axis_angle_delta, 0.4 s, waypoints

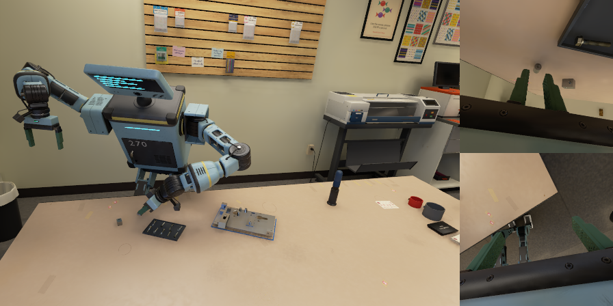R 415 -311 292, 0 0 -100, 0 -100 0, 110. L 431 87 33, -13 -69 -71, 98 -19 0, 24. Base. Camera 1389 478 731, -92 -3 -38, -7 100 7

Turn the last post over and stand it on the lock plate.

left position: -0.3 -1.2 -1.6; rotation: 0.99 -0.11 -0.03 0.1
base: 0.0 0.0 0.0
